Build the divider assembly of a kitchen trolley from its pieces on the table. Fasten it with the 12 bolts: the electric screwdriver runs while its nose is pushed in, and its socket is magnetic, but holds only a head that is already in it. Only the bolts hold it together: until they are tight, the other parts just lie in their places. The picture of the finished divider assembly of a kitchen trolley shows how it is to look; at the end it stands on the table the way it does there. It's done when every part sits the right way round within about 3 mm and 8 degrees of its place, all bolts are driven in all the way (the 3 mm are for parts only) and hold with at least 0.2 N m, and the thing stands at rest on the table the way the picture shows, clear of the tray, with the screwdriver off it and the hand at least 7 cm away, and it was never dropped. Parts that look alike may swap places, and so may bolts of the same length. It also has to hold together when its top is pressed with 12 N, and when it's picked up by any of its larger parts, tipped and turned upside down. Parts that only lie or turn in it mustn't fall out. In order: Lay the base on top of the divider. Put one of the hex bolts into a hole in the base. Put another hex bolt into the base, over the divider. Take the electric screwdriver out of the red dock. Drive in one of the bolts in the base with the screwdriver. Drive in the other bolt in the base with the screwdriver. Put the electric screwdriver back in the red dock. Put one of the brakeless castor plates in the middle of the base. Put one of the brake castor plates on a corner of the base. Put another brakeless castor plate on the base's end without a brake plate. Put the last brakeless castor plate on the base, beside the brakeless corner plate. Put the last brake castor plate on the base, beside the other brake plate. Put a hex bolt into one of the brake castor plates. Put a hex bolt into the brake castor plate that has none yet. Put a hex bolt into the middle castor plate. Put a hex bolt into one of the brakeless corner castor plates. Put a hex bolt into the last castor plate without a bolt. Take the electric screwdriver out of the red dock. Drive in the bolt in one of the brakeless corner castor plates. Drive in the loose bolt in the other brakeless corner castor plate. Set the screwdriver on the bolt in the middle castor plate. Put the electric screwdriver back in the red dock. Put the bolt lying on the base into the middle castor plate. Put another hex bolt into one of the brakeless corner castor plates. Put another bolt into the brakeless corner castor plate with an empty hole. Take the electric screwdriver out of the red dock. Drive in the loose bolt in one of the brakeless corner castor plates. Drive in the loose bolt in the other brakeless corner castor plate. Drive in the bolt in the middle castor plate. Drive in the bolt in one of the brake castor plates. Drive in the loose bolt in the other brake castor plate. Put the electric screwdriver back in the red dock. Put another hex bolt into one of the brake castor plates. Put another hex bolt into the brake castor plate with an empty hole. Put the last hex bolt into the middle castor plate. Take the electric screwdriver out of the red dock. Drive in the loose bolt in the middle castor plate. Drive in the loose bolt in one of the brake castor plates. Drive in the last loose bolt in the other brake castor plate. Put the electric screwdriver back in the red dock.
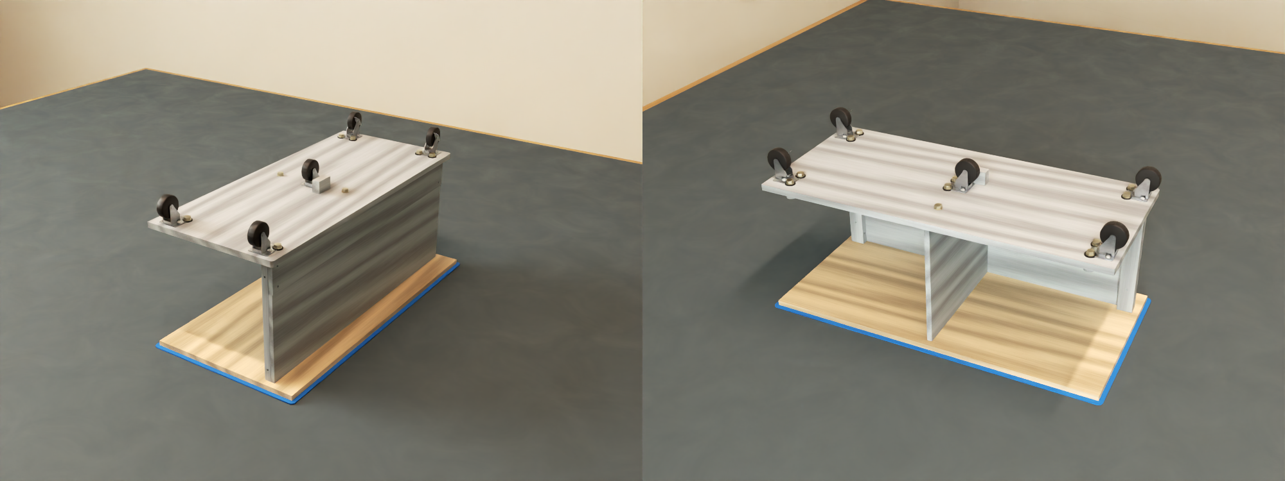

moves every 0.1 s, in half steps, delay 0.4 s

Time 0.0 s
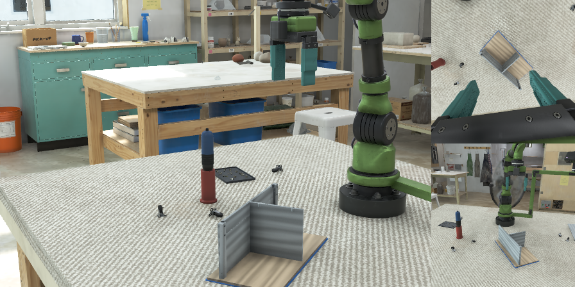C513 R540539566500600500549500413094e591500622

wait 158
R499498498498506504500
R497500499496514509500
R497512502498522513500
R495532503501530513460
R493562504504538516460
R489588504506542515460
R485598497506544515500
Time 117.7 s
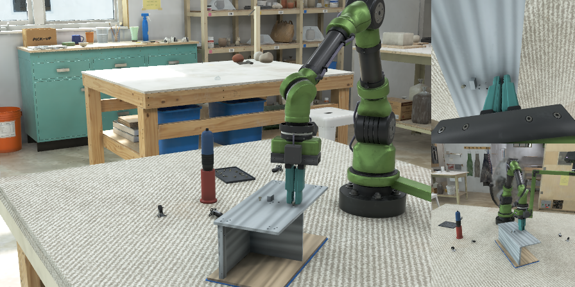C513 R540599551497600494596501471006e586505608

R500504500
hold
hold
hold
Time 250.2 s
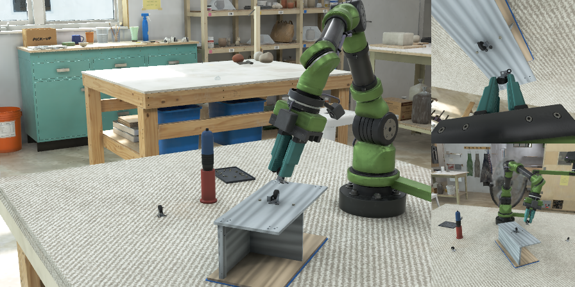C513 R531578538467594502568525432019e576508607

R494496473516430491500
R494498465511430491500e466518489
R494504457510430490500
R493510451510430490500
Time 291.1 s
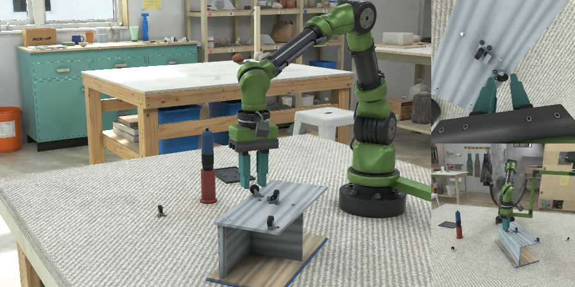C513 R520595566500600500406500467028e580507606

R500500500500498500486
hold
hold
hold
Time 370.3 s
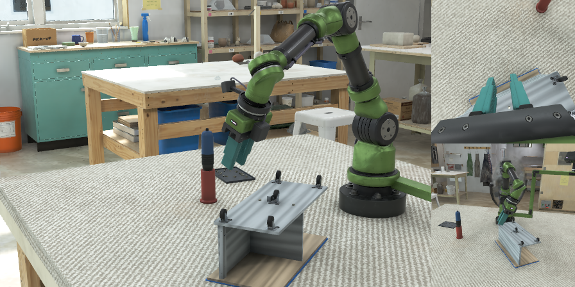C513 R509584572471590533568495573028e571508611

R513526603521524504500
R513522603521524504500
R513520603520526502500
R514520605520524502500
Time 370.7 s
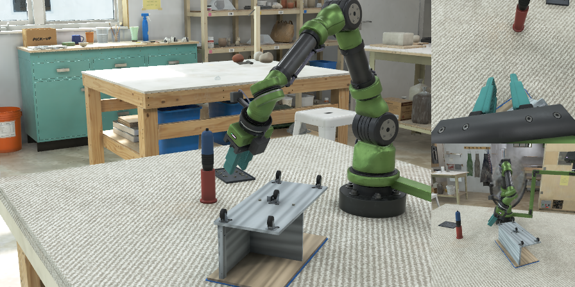C513 R511592594471582549579491561028e574506615

R514520605519520505500
R513520603519518505500
R512520601519516505500
R510520602517514506500e474508515
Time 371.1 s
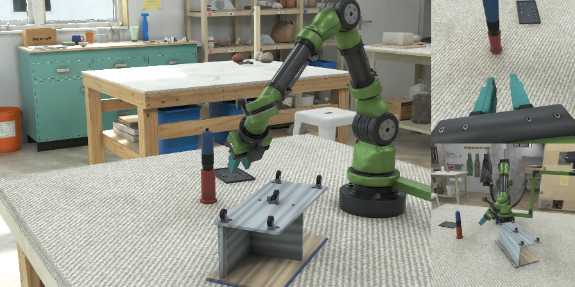C513 R514598618480573566589486543028e573506617

R507522602516510507500
R504526599514506508500
R501528598514502508500
R499532599513498511500
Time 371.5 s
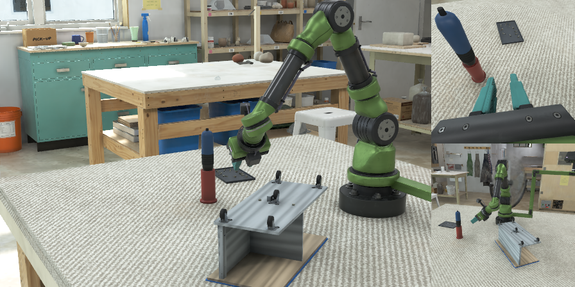C513 R517602641488562578595484527028e569507618

R497536596511492512500
R495538593511490512500
R492536587510488513500
R490534579510484513500
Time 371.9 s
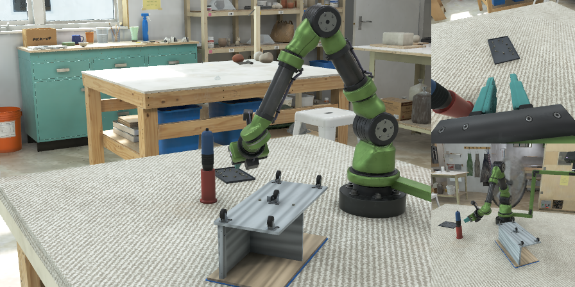C513 R518608663489552585597487520028e562510621

R491530565507484512500e455538526
R492526551505486509500
R493520536504488507500
R494516526503490505500
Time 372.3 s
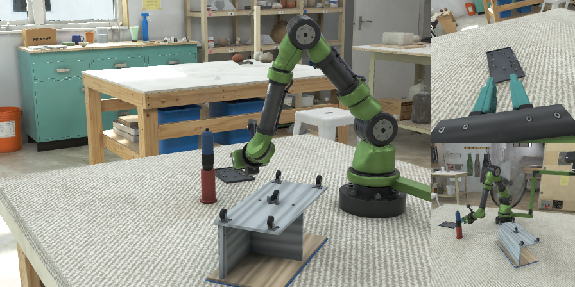C513 R517616685479543588596494526028e552517624

R498510517
R500504507
hold
hold
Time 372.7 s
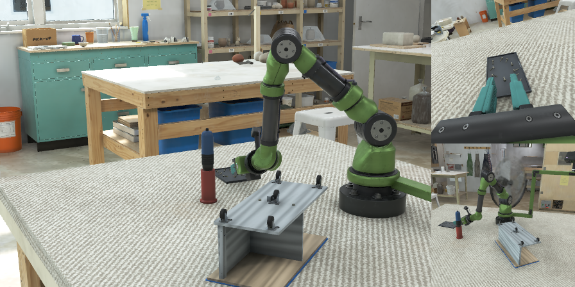C513 R516622697467537587593499536028e543525629

hold
hold
hold
hold
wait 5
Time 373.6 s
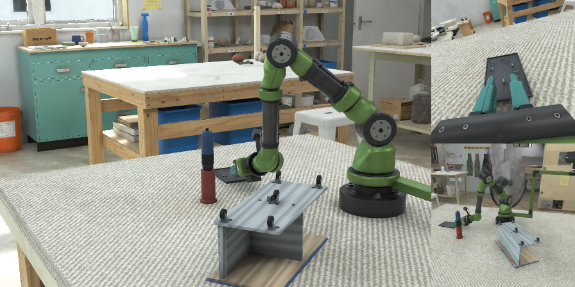C513 R515623699465536587593500538028e541527630

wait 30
R500500500500498500484
R500502504500486500500
R500504509500478500500
R496506509498484501500
R494506510
R493506511
R494508513
R493510511
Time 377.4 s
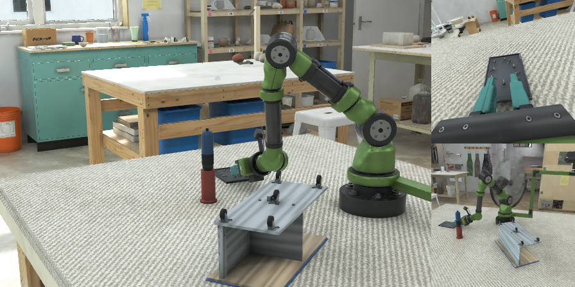C513 R515623700457536583589500546028e541528632

R493510508
R495510507
R499508505
R499504503
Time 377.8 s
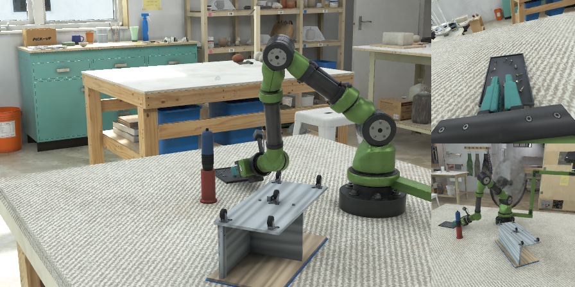C513 R514625702455536582588500548012e539529634

hold
hold
hold
R500502500500500500488
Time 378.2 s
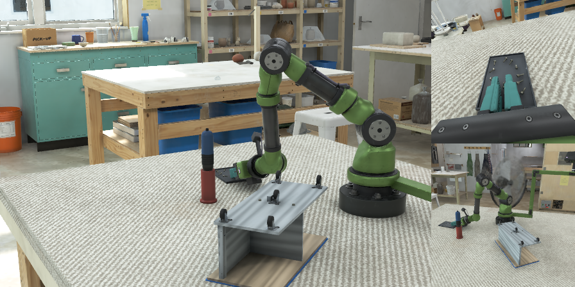C513 R513627704455536582588500548012e538531635

hold
hold
hold
hold
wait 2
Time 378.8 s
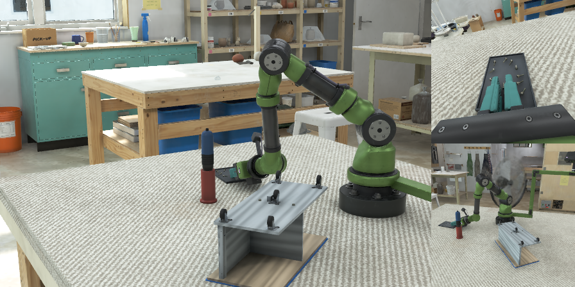C513 R513627704455535582588500548007e538532635

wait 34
R499498498
R499494498
R500488500
R502482496
R504476484501506497500
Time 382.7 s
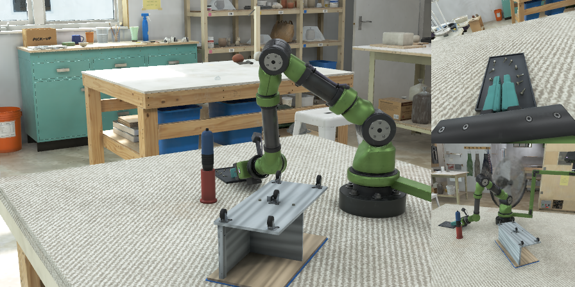C513 R513627704455536582588500548006e538532635

R504468468501512495500
R506460450501516495500
R509456439500518493500
R511452427498520492500
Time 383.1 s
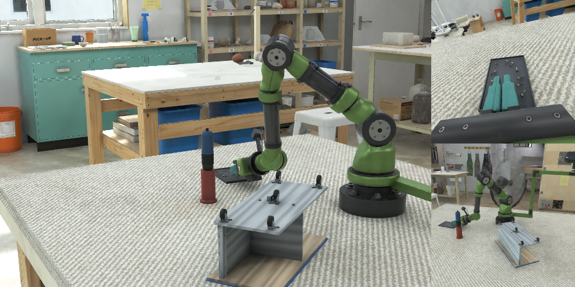C513 R513624703456536582588500547006e540529635

R511452418493520492500
R508454410489518493500
R508458405487514494500
R509464403483512494500
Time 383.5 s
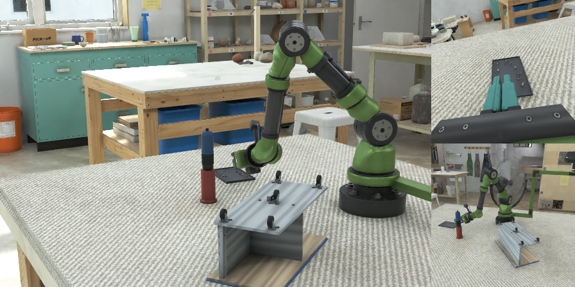C513 R515615692468538587593495536006e548520626

R508468401479512496500
R509472398477510497500
R508474397476508498500
R507476395474506499500
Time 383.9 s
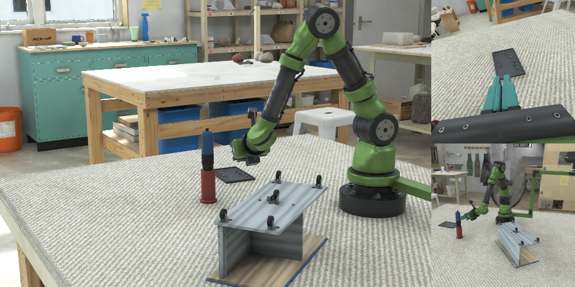C513 R517605671481547586596493525006e563510621

R506478393472504500500
R505478391469504499500
R504480394469504499500
R506480393470504501500
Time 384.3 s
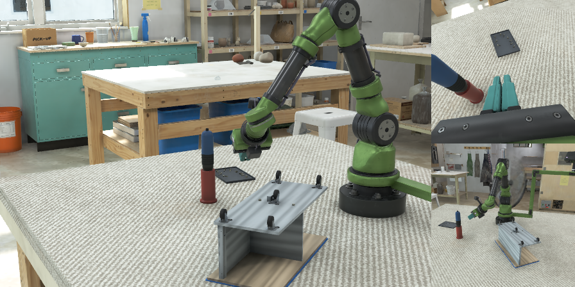C513 R519599648487563577598496520006e574505621

R506482390470504501500
R505482389469502499500
R505480389469504499500
R505478391469504499500
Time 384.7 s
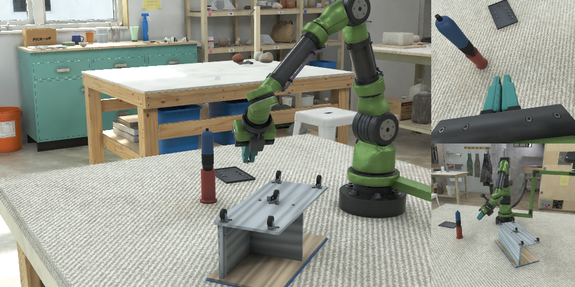C513 R520594624489578561598500519006e580503621

R506480390472504500500
R506482390474504499500
R507484392473506497500
R507486392473506497500
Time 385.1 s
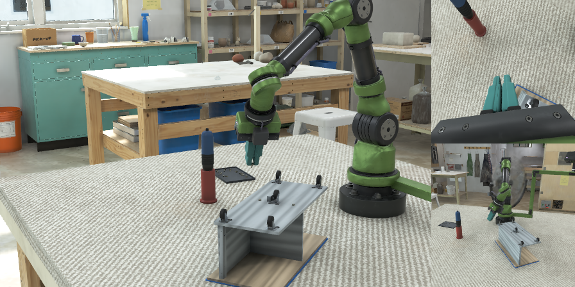C513 R521590599490590542599504516006e581503619

R506490390476506498500
R505494389477506497500
R504502390476508495500
R505510391479508496500e462530462
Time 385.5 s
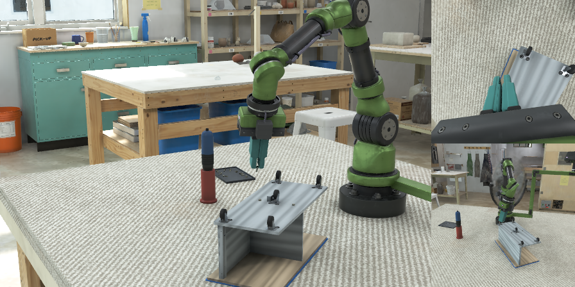C513 R523586575493597523599505511006e578505615

R504516394482508497500
R503522404484508496500
R504526415487506494500
R502526432491506496500
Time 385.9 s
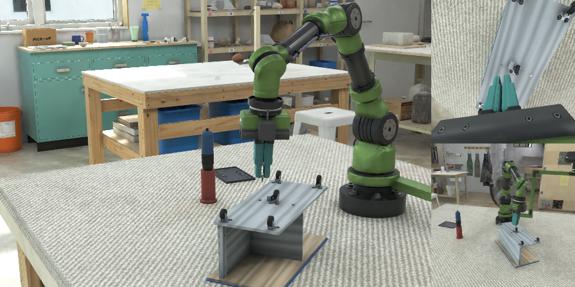C513 R524585550496600506600503505006e573509608

R502524448494506497500
R501518462495504499500
R501514474497502499500
hold
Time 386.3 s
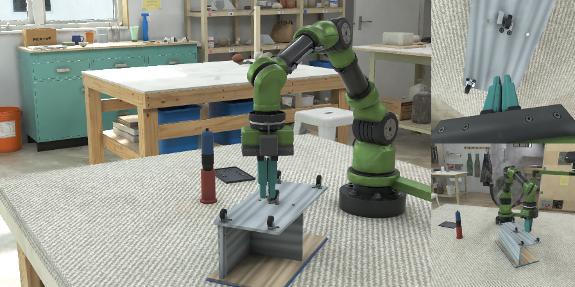C513 R525590530501600496600499500006e565517598

hold
hold
hold
hold
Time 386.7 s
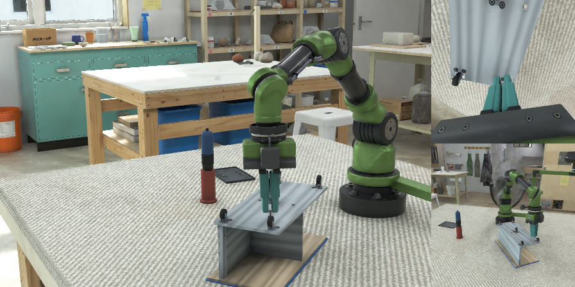C513 R525593522502600493600498498006e563522593

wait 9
R500504500
R500512500
R500516500
R500512500
R500508500
R500506500
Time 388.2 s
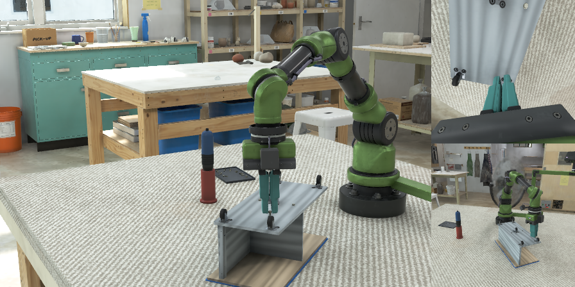C513 R525594522502600493600498498006e563523592

R500506500
hold
R500502500
R500502500
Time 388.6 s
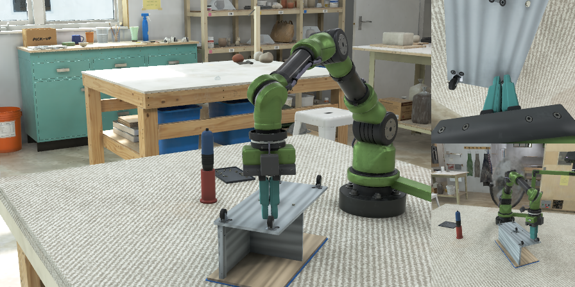C513 R525596522502600493600498498006e562523592

R500502500
R500502500
R500502500
R500502500
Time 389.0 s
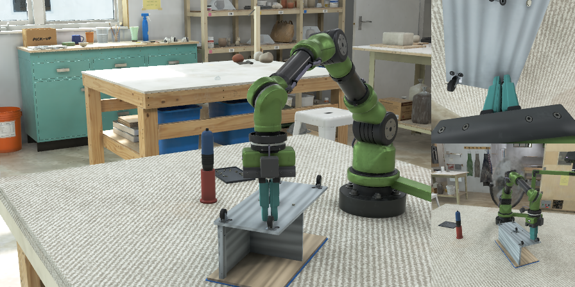C513 R525597522502600493600498498006e562523592

R500502500
hold
hold
hold
